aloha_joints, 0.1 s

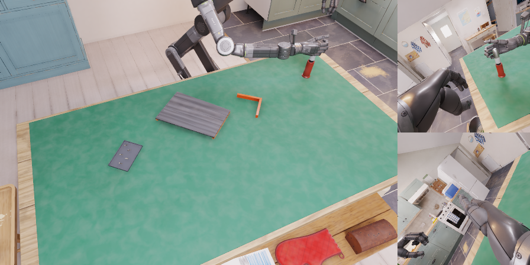R joints 44 13 -47 67 121 -19 6, 609 76 971, 0 100 0, 100 0 0, 0, tips 65 95 80, 23 80 105, 4 84 111, -13 78 106, -32 69 91. L joints 38 51 -13 90 85 -67 -18, 545 322 1001, 15 -33 -93, -83 47 -30, 28, tips 15 -26 124, 23 -68 125, 6 -68 125, -10 -40 66, -21 -39 60. Torso joints 308. Base. Camera 939 -1419 1826, -39 52 -76, 79 61 1
[0.662, 0.891, -0.235, 1.573, 1.475, -1.168, -0.306, 0.29, 0.015, -0.026, 0.124, 0.023, -0.068, 0.125, 0.006, -0.068, 0.125, -0.010, -0.040, 0.066, -0.021, -0.039, 0.060, 0.776, 0.225, -0.818, 1.171, 2.119, -0.327, 0.113, 0.00, 0.065, 0.095, 0.080, 0.023, 0.080, 0.105, 0.004, 0.084, 0.111, -0.013, 0.078, 0.106, -0.032, 0.069, 0.091, 0.308, 0.000, 0.000, 0.000]

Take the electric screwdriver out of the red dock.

[0.662, 0.891, -0.235, 1.573, 1.476, -1.168, -0.306, 0.29, 0.015, -0.026, 0.124, 0.023, -0.068, 0.125, 0.006, -0.068, 0.125, -0.010, -0.040, 0.066, -0.021, -0.039, 0.059, 0.741, 0.188, -0.763, 1.122, 2.126, -0.369, 0.035, 0.00, 0.064, 0.095, 0.079, 0.023, 0.080, 0.105, 0.004, 0.084, 0.111, -0.013, 0.078, 0.106, -0.032, 0.068, 0.091, 0.308, 0.000, 0.000, 0.000]
